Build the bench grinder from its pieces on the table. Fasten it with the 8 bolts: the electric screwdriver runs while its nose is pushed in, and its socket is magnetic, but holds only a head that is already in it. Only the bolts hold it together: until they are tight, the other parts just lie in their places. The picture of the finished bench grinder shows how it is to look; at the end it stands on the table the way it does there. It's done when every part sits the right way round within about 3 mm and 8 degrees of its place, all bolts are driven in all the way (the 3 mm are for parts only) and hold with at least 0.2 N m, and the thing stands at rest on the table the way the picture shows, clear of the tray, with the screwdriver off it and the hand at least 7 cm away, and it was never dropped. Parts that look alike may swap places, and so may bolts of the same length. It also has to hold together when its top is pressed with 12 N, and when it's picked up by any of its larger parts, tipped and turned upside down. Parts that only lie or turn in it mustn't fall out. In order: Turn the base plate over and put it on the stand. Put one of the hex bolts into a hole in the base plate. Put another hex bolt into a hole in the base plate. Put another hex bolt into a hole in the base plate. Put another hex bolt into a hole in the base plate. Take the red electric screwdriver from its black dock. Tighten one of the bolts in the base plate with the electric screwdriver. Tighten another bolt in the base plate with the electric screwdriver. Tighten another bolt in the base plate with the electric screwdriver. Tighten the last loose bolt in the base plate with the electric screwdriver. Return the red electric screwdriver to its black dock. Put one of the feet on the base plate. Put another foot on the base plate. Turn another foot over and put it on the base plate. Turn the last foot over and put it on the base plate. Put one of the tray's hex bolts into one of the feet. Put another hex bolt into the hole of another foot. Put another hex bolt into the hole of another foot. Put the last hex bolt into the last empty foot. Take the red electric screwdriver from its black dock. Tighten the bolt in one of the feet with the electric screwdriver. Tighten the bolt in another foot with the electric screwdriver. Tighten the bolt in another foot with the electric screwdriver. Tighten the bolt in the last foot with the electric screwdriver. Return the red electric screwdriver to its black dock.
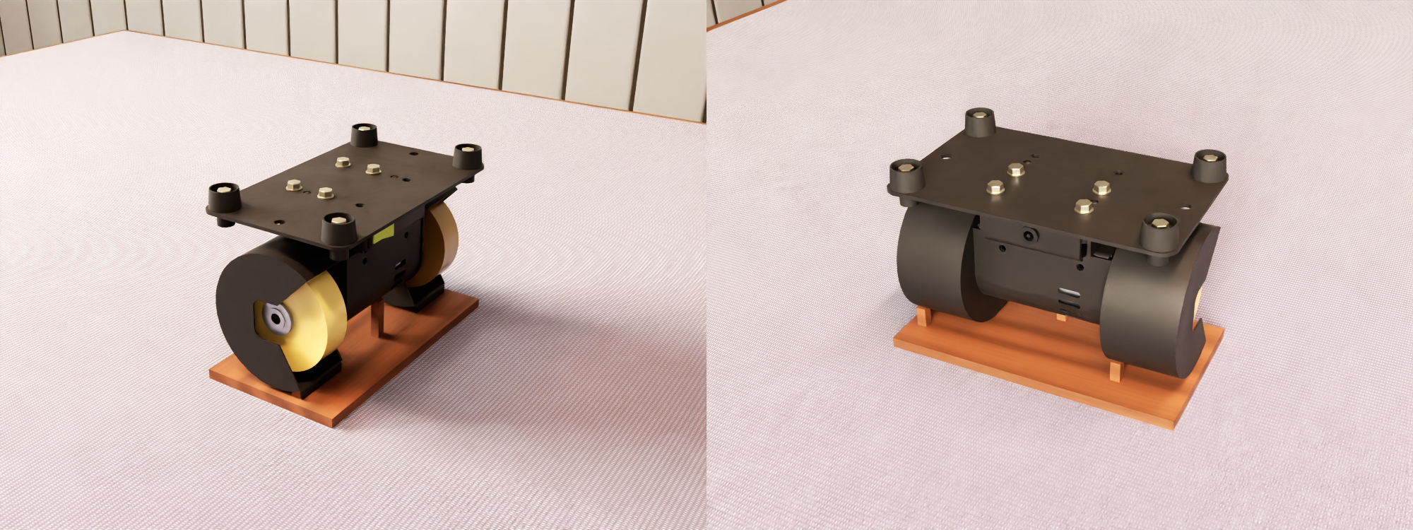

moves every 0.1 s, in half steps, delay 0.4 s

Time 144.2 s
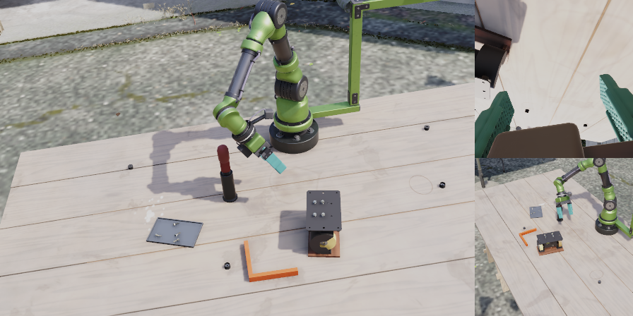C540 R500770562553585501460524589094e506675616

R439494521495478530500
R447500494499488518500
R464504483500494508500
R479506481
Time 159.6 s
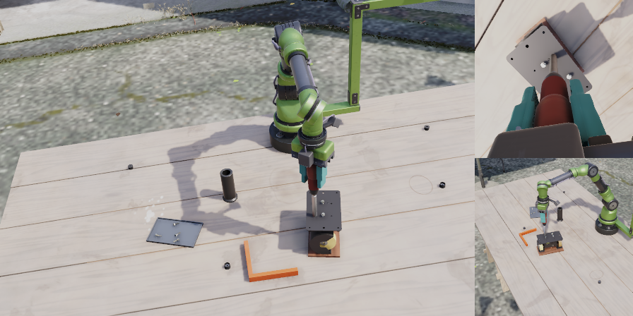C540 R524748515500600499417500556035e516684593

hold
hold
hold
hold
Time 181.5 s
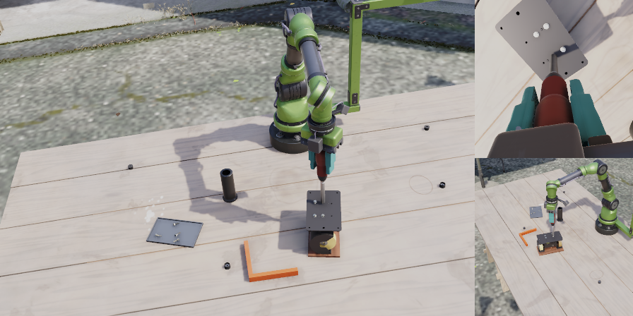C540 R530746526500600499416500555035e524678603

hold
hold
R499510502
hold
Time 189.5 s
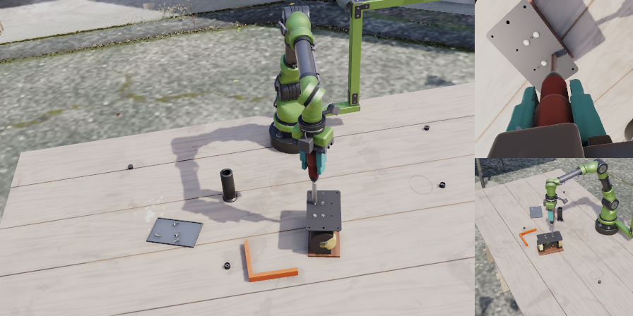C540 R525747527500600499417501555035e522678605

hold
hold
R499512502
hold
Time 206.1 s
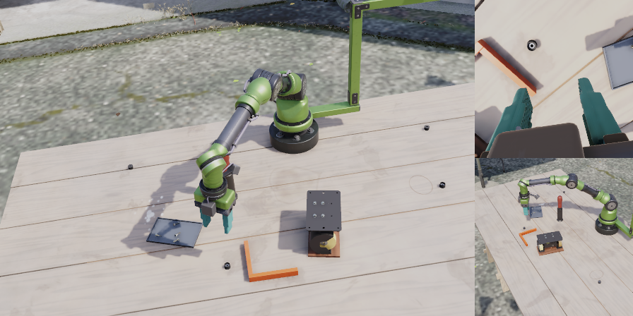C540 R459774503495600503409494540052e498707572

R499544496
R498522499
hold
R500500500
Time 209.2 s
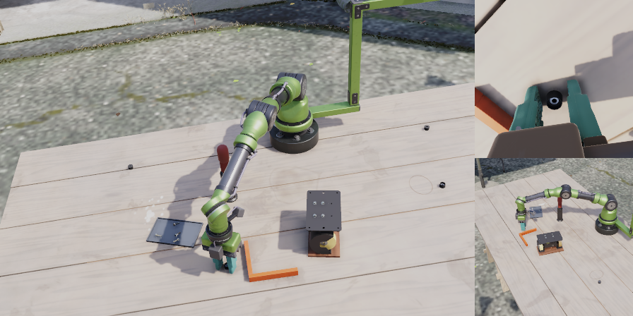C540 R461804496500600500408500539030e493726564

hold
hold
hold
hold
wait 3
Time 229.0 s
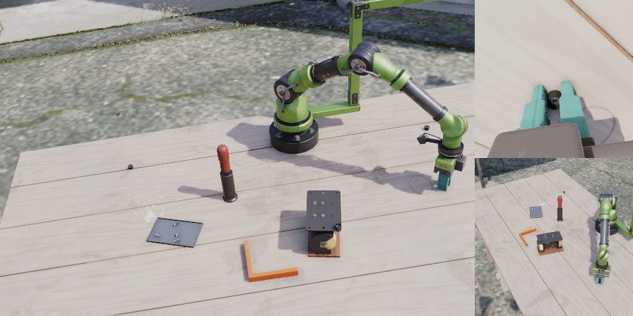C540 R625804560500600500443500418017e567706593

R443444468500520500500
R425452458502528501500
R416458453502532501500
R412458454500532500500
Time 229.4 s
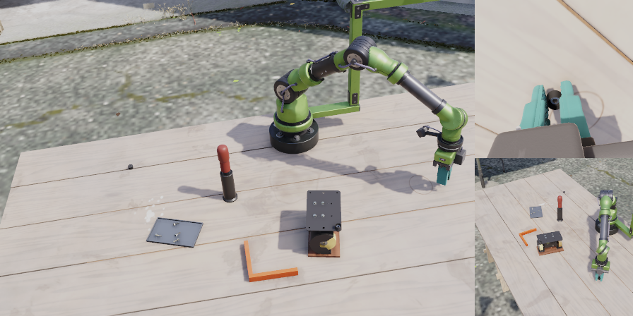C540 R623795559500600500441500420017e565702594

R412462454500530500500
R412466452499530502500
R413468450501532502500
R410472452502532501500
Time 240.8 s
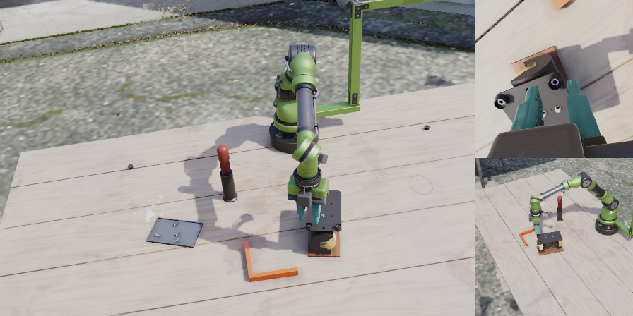C540 R520769505500600500405501531029e523693581

R563518580500458500500
R564514578502458501500
R564512576502458501524
R564512576500460500500
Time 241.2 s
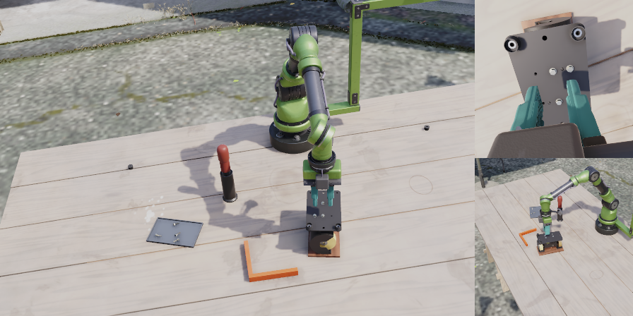C540 R531768518500600499400501506029e526685592

R564514578500460500500
R562512578502458501500
R562512578502458501500
R564512576500458500500
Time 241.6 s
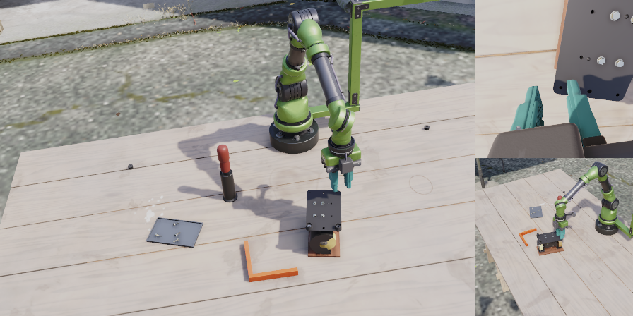C540 R546771535500600499403500474029e527679603

R564514576500458500500
R564514578501460498500
R566514577502460499500
R566512577502458501500
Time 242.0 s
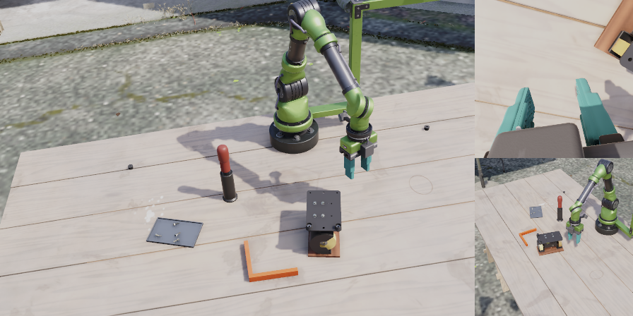C540 R560774552500600499416500445053e528676611

R568512577500458500500
R569514576500458500500
R569514576500460500500
R567512575501460498500
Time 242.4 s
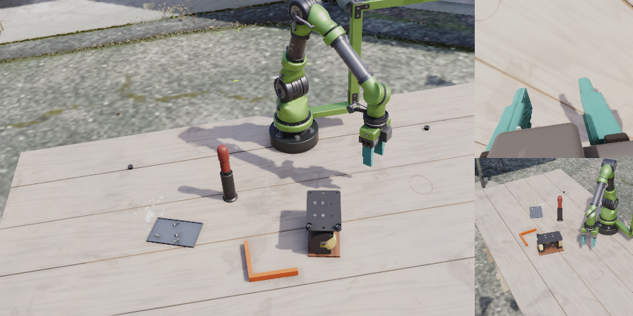C540 R575777569501600500438500422053e530675616

R563514574501458498500
R563514574500458500500
R563514576500458500500
R562512578502458501500
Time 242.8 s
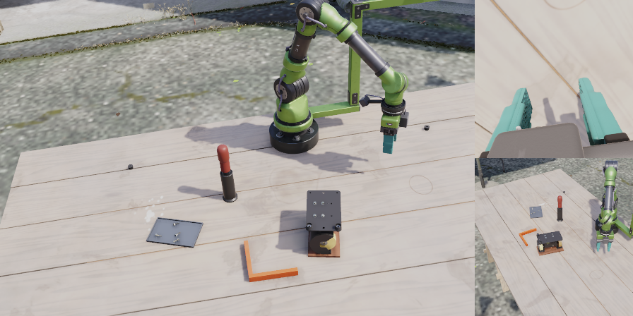C540 R590780586500600499466499406053e535676616

R562512578502458501500
R563512576501460498500
R563514574501460498500
R561514573500460500500
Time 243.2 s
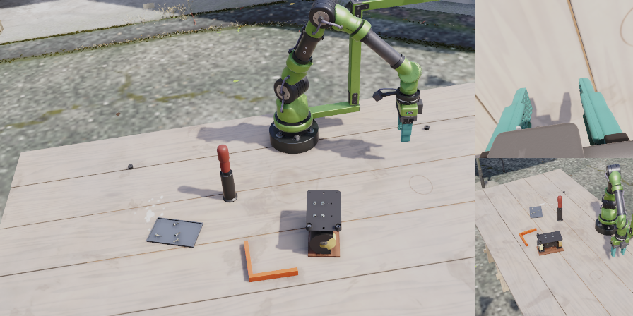C540 R604783603500600499497499400053e544679615

R552520564500466500500e552538487
R537534545501476498500
R524542524501486498500e536536478
R511538512
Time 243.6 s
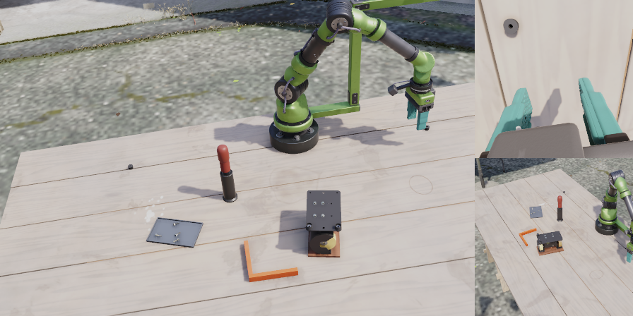C540 R619786619500600500529500404053e555684615

R503526503
R499514502e505508491
hold
hold
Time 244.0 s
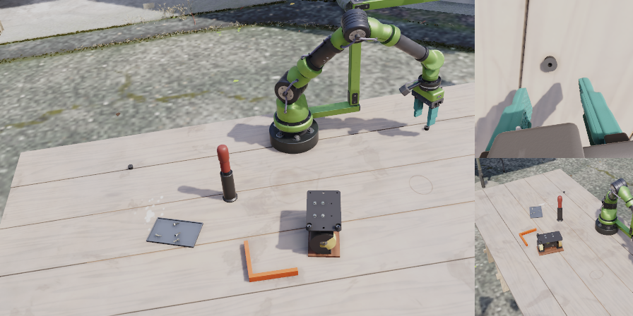C540 R627793630500600500547500412053e565692612

hold
hold
hold
hold
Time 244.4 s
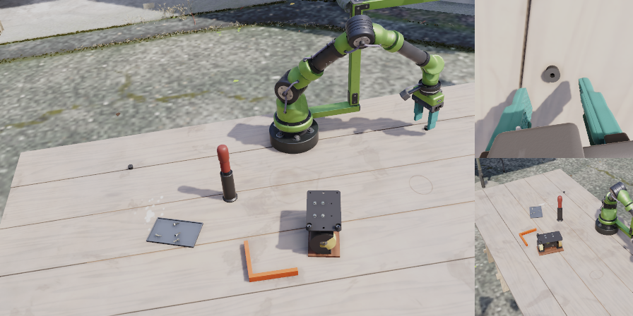C540 R628797630500600500547500412053e567694610

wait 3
R500500500500500500478
R502504501
R502508501
R502510501
R502512501
R502512501
R502510501
R500510500
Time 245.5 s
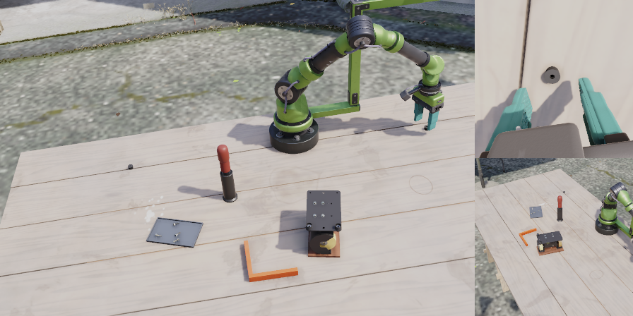C540 R628797630500600500547500412052e568695610

R499510502
R499508502
R500508500
R501508498
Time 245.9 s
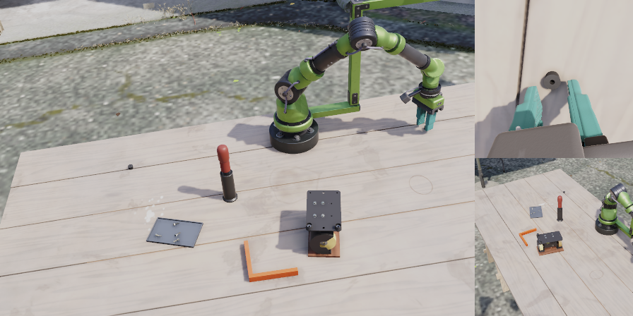C540 R628800630500600500547500412031e569696610

R501508498
R500508500
R500506500
R500504500
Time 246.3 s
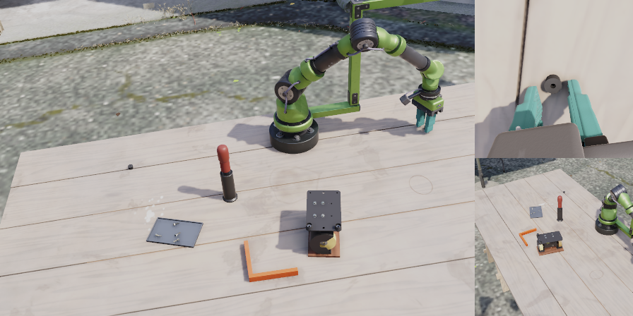C540 R628802630500600500547500412031e570697610

R500504500
hold
R500502500500500500470
hold
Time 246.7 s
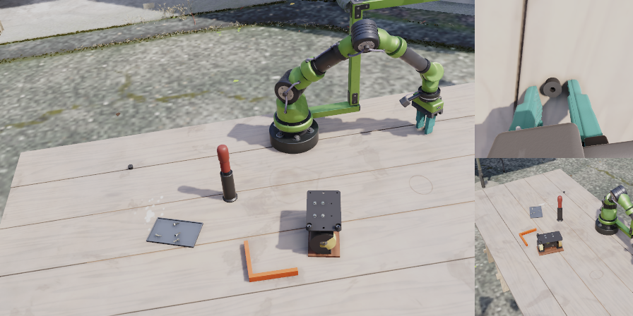C540 R628804630500600500547500412031e570698610

hold
hold
hold
hold
hold
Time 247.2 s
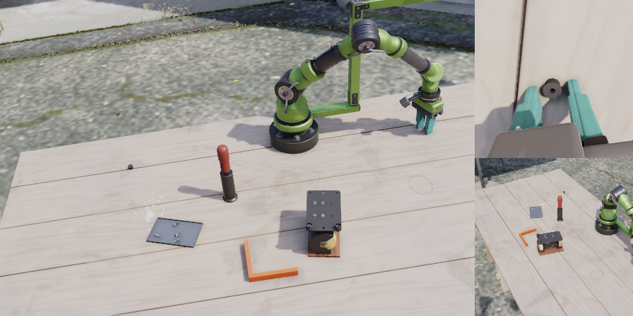C540 R628804630500600500547500412031e571698610

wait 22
R500500500
R501486498
R499466496
R488452486498500506500
R473448473494500513500
R455458450490500520500
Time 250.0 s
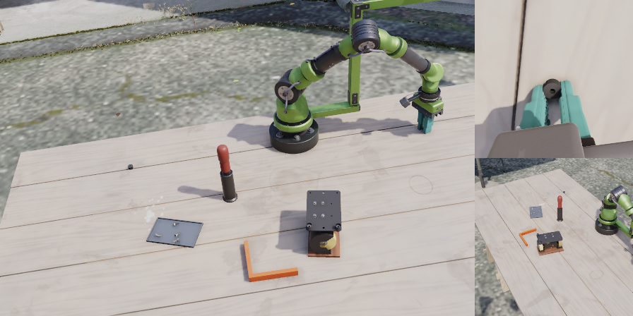C540 R628804630500600500547500412017e571698610

R438474431485500527500
R427482419484500531500
R424484414482500532500
R424484414482500532500
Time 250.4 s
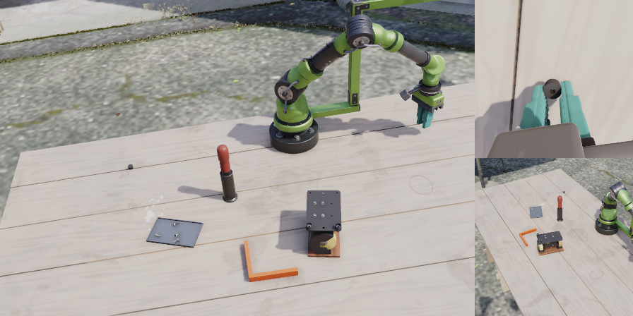C540 R625795627496600498547500412017e566693610

R425482416482500532500
R425480416482500532500
R425480416482500532500
R425478416482500532500
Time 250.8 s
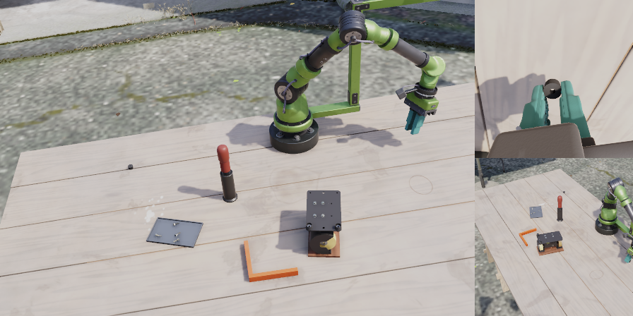C540 R610790610475596487547501412017e561690609

R423476416482500532500
R423474416482500532500
R425474416482500532500
R428474415482500532500
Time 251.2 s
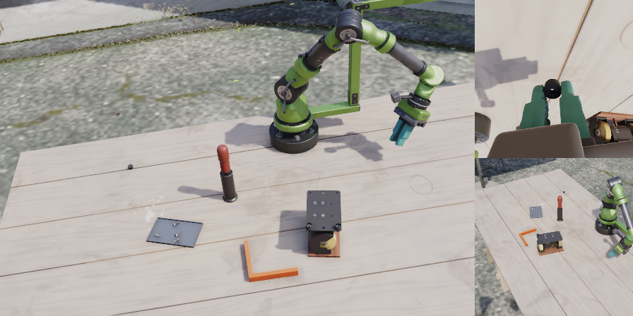C540 R593785592453585476547501412017e559689609

R430476416482500532500
R429474418482498532500
R427474417482498532500
R429474418482500532500
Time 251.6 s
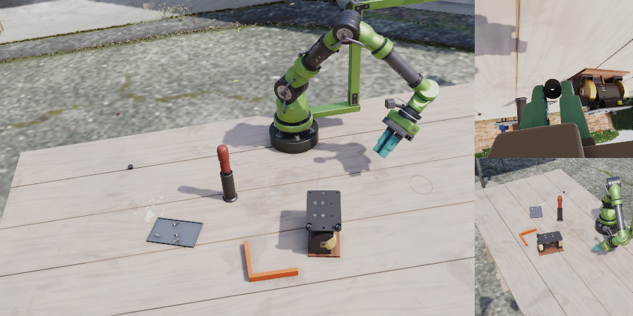C540 R576780574435568466546501411017e558688607

R431476418482500532500
R434478421482498530500
R435480426483498528500
R447494442487500523500
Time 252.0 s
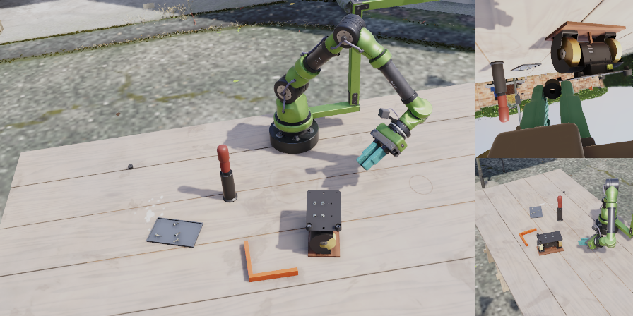C540 R560774556421546459547501412017e559690604

R464512462491500516500
R481520480495498509500
R494520494e503516484
R500514500
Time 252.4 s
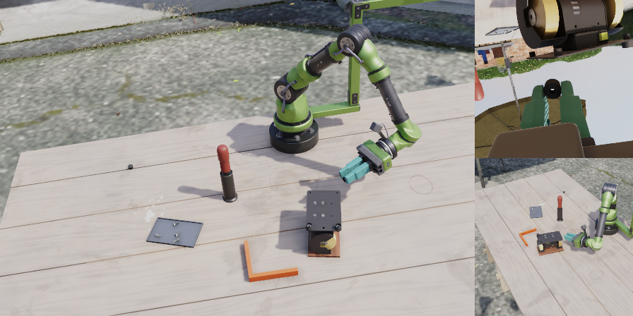C540 R545769539413521455546500411017e562695599

hold
hold
hold
hold
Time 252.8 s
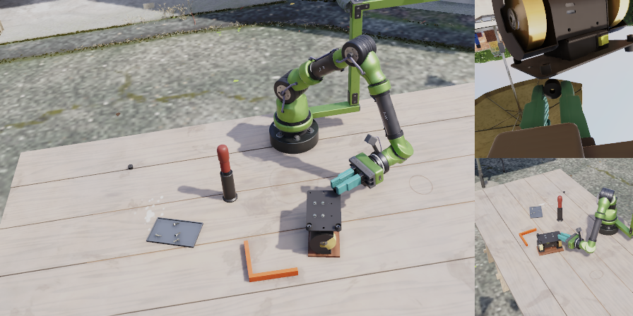C540 R539772534412512454547500412017e564701595

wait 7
R498502499
R498504499
R498506499
hold
R500502500500500500515
R500502500500500500510
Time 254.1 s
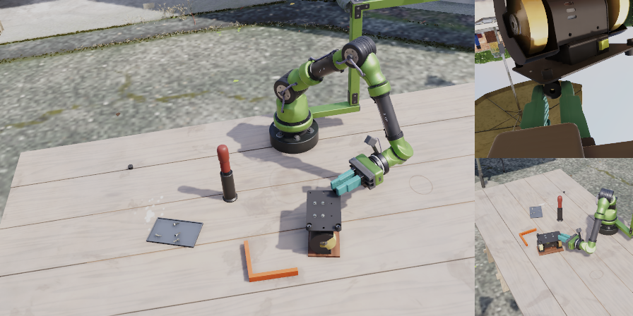C540 R539773534412512454547500412017e564701594

hold
hold
hold
hold
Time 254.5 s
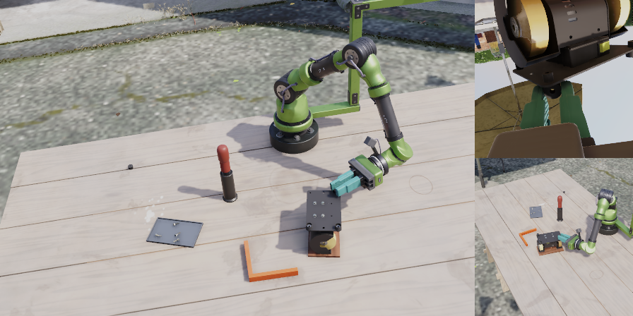C540 R539774534412512454547500411017e564702594

hold
hold
hold
hold
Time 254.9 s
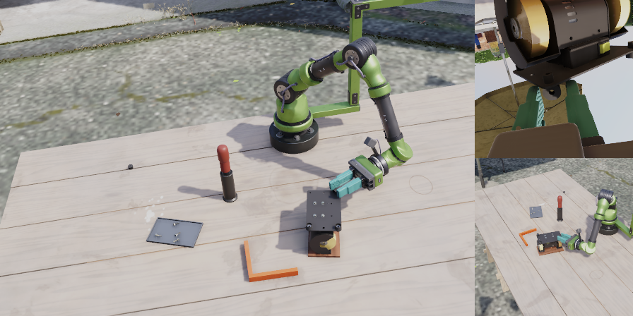C540 R539774534412512454547500411027e564702594

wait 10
R498500499504500495500
R498500499509500486500
R498502499515500473500
R496502499520500462500
R494502498524500457500
R497504497525500453500
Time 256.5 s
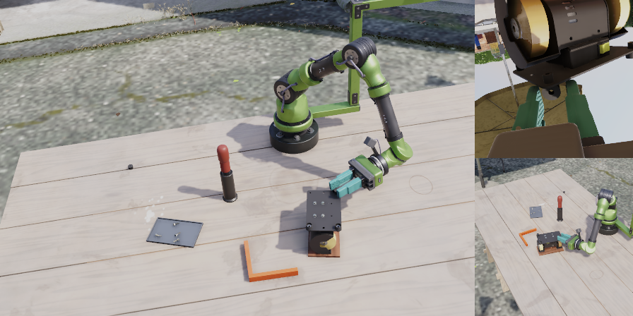C540 R539774534412514454547500412027e563701594

R499504498525500453500
R498504499527500454500
R498504499527500454500
R501504498525500451500
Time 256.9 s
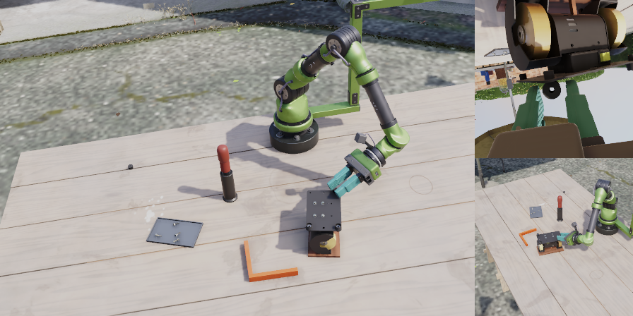C540 R538775534420542458547500412027e551691595

R501504498525500451500
R500504500527500454500
R500504500527500454500
R500504500525502453500
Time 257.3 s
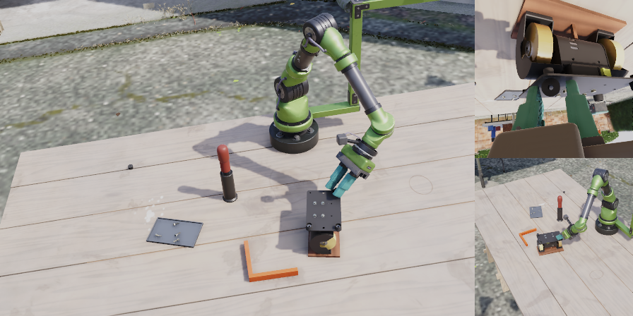C540 R538776533441574469547500412027e536683599

R500504500525502453500
R502504501524500457500
R502502501518498468500
R501502502511498478500
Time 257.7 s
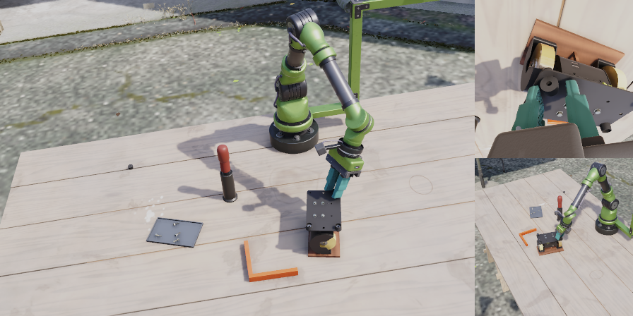C540 R538776533472595486547500412027e525680600

R499502502505500489500
R500500500
hold
hold
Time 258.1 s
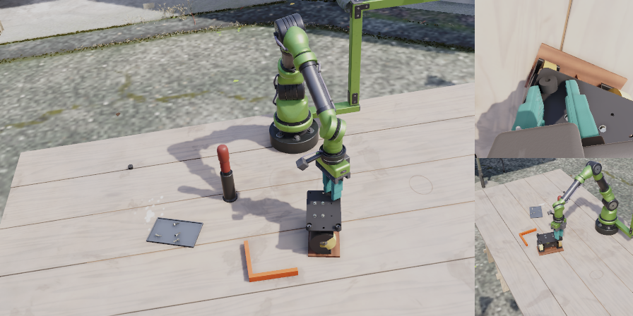C540 R538777533502600501547500412027e517681597

hold
hold
hold
hold
hold
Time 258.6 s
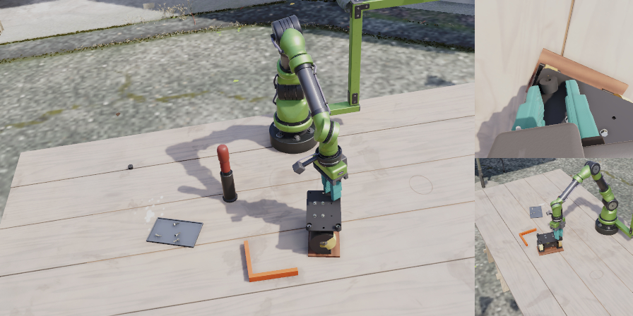C540 R538777533507600504547500412027e515681596

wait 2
R501504504
hold
R501502502
R499500502500500500474
hold
R500500500
hold
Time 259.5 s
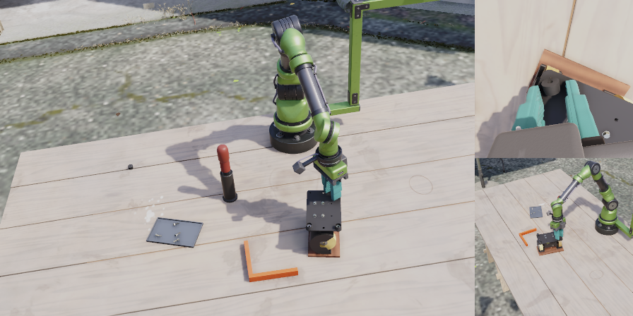C540 R538777534507600504547500412027e515681596

hold
hold
hold
hold
